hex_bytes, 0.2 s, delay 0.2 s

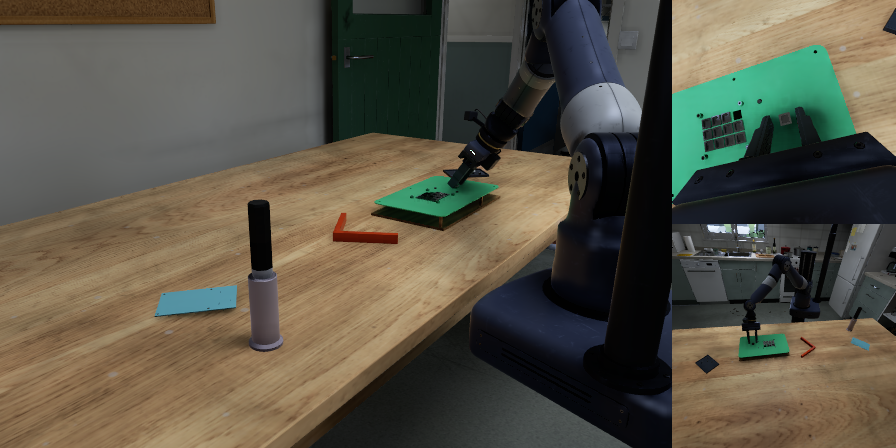R 297 365 1381, -45 82 34, 61 0 79, 34. Base. Camera 417, 0 33 95, 100 1 0

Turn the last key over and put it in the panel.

8198077E47FB5517F9B02800800800
